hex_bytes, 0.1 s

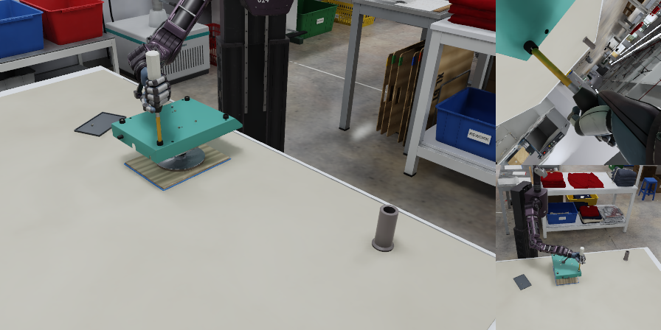R -229 446 1005, -33 8 -94, 94 13 -32, 0, tips 29 54 86, 17 31 58, 5 30 58, -8 27 54, -18 26 52. Base. Camera 705, 0 51 86, 100 -1 0

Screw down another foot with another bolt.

808802804800800800FFF800800800800800800800800800800800800800800800800800800
